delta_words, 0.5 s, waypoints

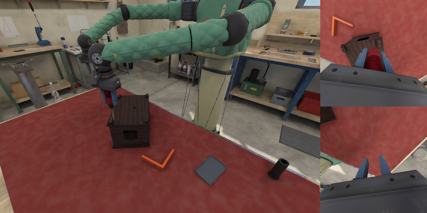R -493 394 1027, 0 100 0, -100 0 -8, 30. L -226 360 569, 0 100 0, -94 0 35, 37. Base. Camera 1434, 1 56 83, 100 -1 0

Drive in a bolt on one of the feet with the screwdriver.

R right 1 up 1 away 1 tipaway 0 L left 26 up 21 near 5 tipaway 0 close 37
